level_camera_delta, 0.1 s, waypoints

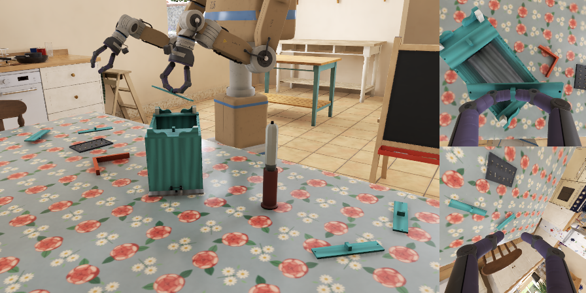R -531 194 1592, -56 74 -37, -32 -61 -73, 29, tips 0 -23 146, 0 22 146. L -157 228 1173, -29 94 -19, -83 -14 55, 3, tips 0 11 129, 0 -9 130. Base. Camera 494, 0 33 94, 100 1 0

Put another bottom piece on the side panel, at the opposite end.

R500500499500499500499t500501500i500500500 L501520519521462487497t500495498i500507497 B500500500
